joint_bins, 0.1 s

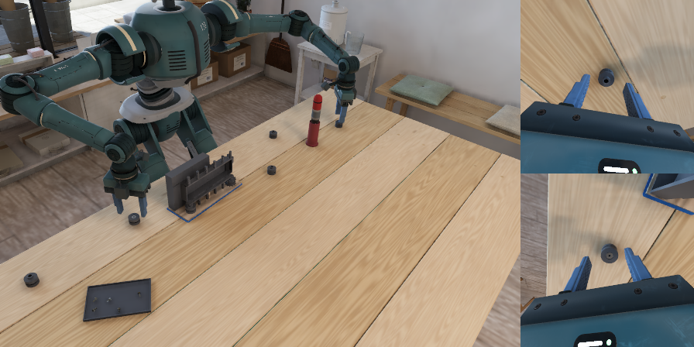R joints 79 88 -97 112 -97 74 -98, 348 -434 46, 0 0 -100, 84 54 0, 58. L joints 82 69 -96 83 89 -76 59, 465 457 48, 0 0 -100, -71 70 0, 58. Torso joints 335. Base. Camera 1177 -890 850, -51 62 -60, 75 66 4

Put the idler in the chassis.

127 127 127 126 127 126 128 134 128 128 128 128 128 128 128 134 128 128 128 128
